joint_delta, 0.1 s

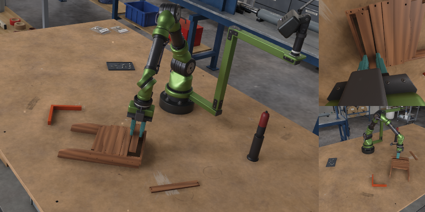R joints -10 26 21 108 -33 55 -19, 370 172 837, 6 -5 -100, 72 -69 8, 25. Camera 1159 1131 1696, -59 -63 -51, -77 62 11

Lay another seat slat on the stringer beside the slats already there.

R504527515476478505516475
